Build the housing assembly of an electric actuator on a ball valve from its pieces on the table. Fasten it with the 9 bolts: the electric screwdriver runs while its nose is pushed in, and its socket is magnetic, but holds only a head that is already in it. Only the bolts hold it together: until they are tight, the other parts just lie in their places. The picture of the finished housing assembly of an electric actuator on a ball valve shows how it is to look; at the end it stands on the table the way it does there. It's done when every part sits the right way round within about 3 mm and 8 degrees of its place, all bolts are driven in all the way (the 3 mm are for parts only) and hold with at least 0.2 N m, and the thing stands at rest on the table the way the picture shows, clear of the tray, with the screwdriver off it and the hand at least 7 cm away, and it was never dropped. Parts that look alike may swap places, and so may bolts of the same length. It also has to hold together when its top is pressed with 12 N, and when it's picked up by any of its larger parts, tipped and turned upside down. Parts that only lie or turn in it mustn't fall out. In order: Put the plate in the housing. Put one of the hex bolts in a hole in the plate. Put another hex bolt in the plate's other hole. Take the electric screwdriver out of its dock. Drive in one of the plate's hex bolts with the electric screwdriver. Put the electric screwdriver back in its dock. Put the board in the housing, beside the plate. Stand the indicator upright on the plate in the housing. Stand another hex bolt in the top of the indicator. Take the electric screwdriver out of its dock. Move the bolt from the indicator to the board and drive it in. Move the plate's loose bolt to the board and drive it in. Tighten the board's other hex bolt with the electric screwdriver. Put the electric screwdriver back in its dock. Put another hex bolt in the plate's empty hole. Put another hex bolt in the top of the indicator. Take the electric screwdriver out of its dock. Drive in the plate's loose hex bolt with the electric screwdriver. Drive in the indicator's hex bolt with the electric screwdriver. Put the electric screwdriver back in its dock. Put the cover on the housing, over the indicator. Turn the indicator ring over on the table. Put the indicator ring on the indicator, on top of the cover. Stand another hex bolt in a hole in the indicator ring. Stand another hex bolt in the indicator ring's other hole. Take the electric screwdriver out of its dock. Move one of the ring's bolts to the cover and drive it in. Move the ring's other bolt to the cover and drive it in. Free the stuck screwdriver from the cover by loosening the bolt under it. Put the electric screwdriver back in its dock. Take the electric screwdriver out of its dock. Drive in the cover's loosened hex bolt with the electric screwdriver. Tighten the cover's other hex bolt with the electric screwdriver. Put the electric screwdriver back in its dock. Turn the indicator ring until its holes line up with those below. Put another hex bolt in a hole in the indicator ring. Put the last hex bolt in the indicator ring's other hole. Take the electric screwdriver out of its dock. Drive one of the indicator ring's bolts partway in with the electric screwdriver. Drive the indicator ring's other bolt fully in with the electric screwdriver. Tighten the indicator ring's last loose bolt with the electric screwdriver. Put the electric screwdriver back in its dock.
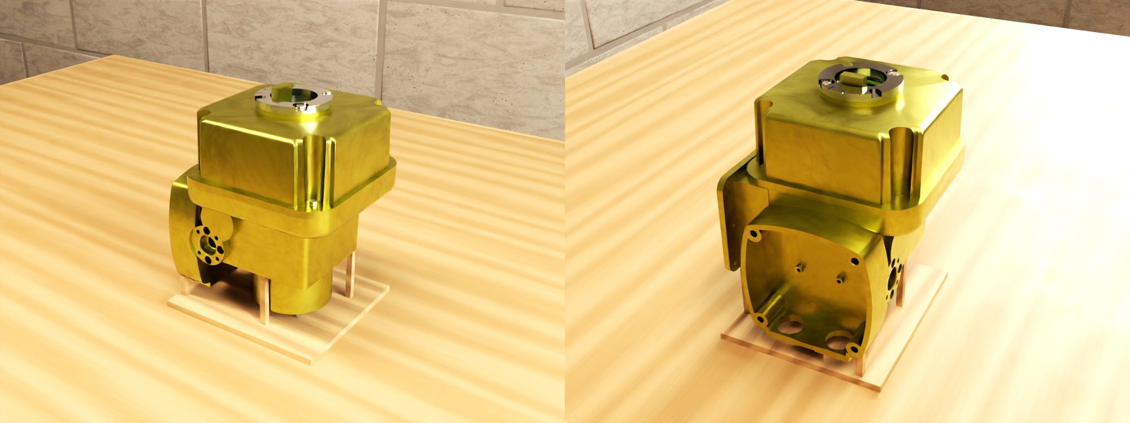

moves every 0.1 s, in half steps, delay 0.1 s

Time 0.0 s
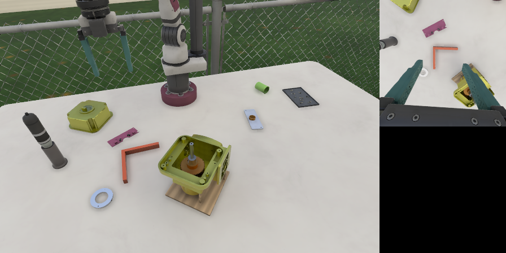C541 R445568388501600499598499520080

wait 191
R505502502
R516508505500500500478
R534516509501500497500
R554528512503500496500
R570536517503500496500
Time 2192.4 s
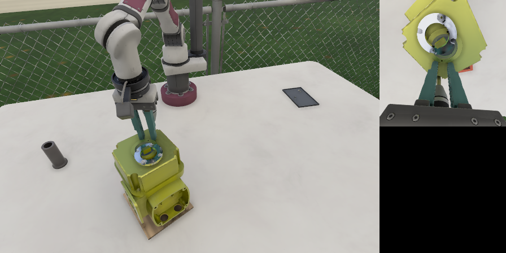C541 R471591346501600509400501508018

R498516496493498499500
hold
hold
hold
R498516496496500500500
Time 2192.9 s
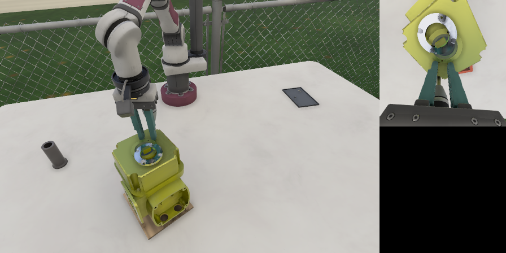C541 R471591346501600508400501507018

hold
hold
hold
hold
hold
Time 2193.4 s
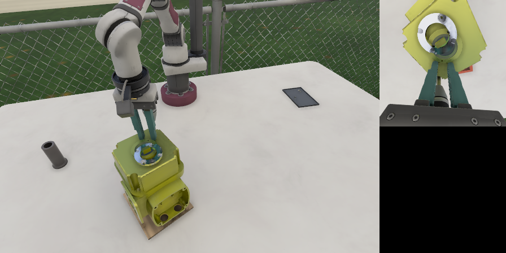C541 R471591346501600508400500508018

hold
hold
hold
hold
hold
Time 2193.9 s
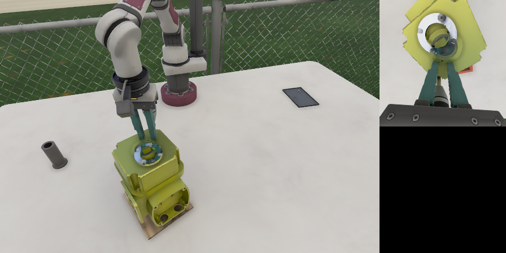C541 R471591346501600508400500508018

hold
hold
hold
R500516496493500499500
hold
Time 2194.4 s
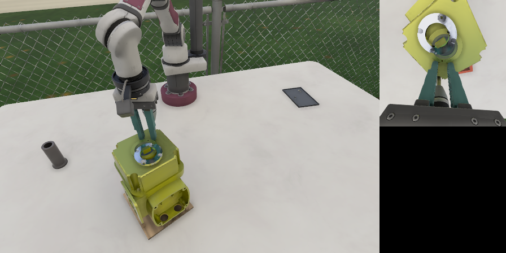C541 R471591346501600507400500508018

R499516494493500499500
R499518494491500500500
hold
R498518492491498500500
hold
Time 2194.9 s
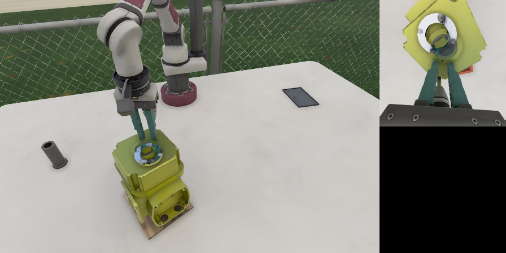C541 R471591346501600506400500508019

hold
hold
hold
hold
hold
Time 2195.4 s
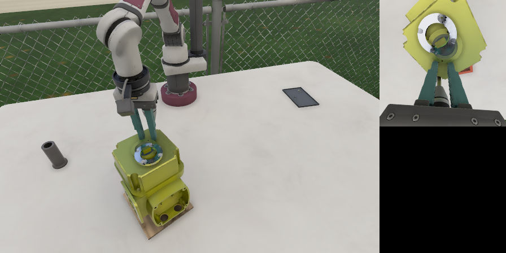C541 R471591346501600506400501508019

hold
hold
R498518492491500500500
hold
hold
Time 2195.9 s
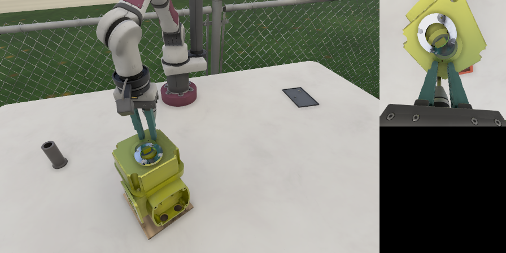C541 R471591346501600506400501508019

hold
hold
hold
hold
hold
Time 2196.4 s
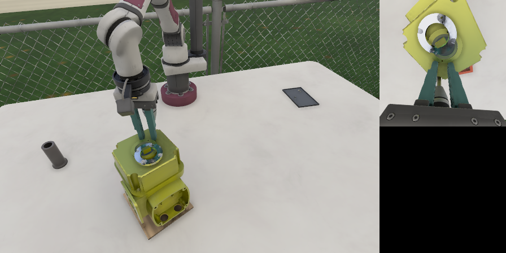C541 R471591346501600506400500508019

R498518492488498499500
R498516492487498500500
R498516492487500500500
R498516492487500500500
R498516492485500501500
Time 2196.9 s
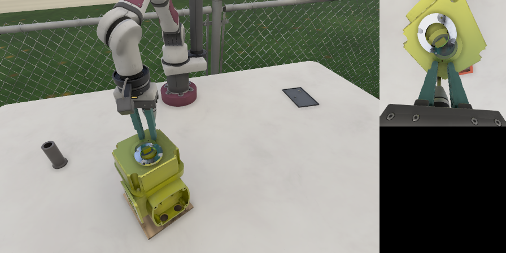C541 R471591346501600505400501508019

hold
hold
hold
hold
hold
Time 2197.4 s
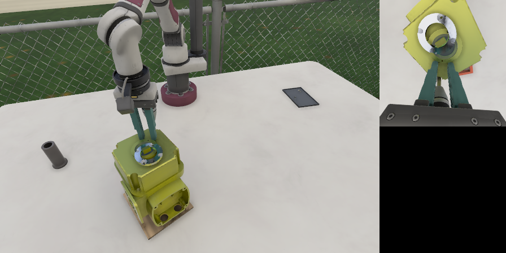C541 R471592346501600504400501508019

hold
hold
hold
hold
hold
